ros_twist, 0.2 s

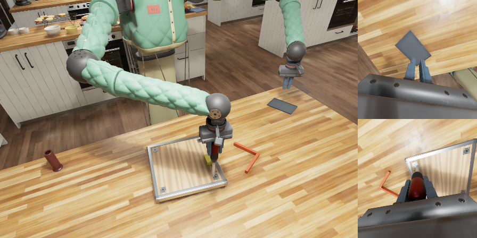R 896 -63 191, 0 0 -100, -18 -98 0, 32. L 605 549 148, 0 1 -100, -49 -87 0, 12. Base. Camera 1390 -357 821, -74 24 -63, 36 93 -7

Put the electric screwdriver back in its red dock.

right_twist: {linear: {x: 0.003, y: -0.003, z: 0.033}, angular: {x: 0.00, y: 0.00, z: 0.00}}
right_gripper: {position: 0.000}
left_twist: {linear: {x: 0.002, y: 0.000, z: -0.002}, angular: {x: 0.00, y: 0.00, z: 0.00}}
left_gripper: {position: 0.012}
cmd_vel: {linear: {x: 0.000, y: 0.000}, angular: {z: 0.00}}
